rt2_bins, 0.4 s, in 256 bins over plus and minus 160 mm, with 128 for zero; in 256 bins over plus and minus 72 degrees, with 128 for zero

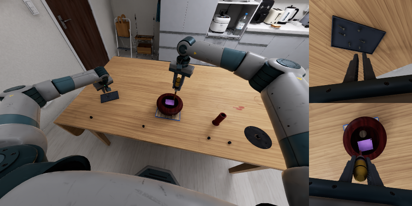R 661 -26 955, -1 0 -100, 35 94 0, 29. L 656 547 813, 25 39 -89, -85 53 0, 13. Base. Camera 131 17 1425, 61 13 -78, 20 -98 0

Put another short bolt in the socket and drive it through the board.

0 129 128 123 128 128 128 216 127 128 108 128 128 127 230 128 128 128
